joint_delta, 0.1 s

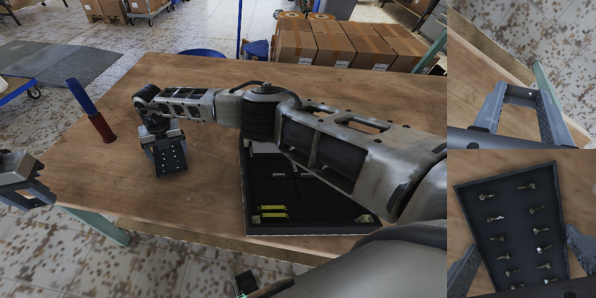R joints 71 -5 -88 42 -105 79 48, 534 16 786, 0 0 -100, -1 -100 0, 96. L joints 109 61 -121 113 -87 73 46, 399 281 901, 0 0 -100, 6 100 0, 35. Torso joints 398. Base. Head -20 50. Camera 113 -26 1267, 61 -21 -77, -33 -94 0

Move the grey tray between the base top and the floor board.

R503503501508500503504488 L500501500502498499501484 B500500500
